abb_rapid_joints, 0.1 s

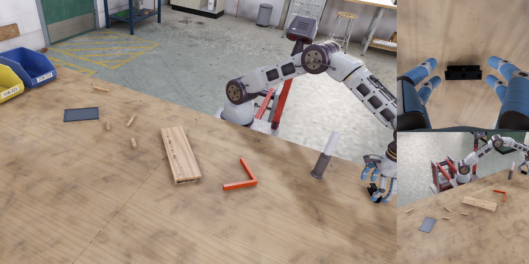R joints -64 43 70 0 67 -134, 617 611 40, 0 0 -100, -95 -31 0, 85, tips 18 -51 146, 18 50 147, -18 51 146, -18 -50 147. Torso joints 200. Base. Camera 1562 265 764, -75 -28 -59, -42 91 9
MoveAbsJ [-64.1,42.9,70.4,-0.1,66.5,-133.5], vmax, fine, tool0;
g_MoveTo 85.3;
Set_thumb [18.4,-51.1,146.4];
Set_index [18.4,50.2,146.6];
Set_middle [-18.4,50.6,146.3];
Set_ring [-18.4,-50.3,146.6];
Set_torso [199.6];
Set_base [0.0,0.0,0.0];

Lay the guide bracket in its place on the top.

MoveAbsJ [-64.3,43.7,70.7,-0.1,65.4,-133.4], vmax, fine, tool0;
g_MoveTo 85.7;
Set_thumb [18.4,-50.9,147.1];
Set_index [18.4,50.5,146.6];
Set_middle [-18.4,51.0,146.3];
Set_ring [-18.4,-50.5,146.5];
Set_base [0.0,-0.1,0.0];
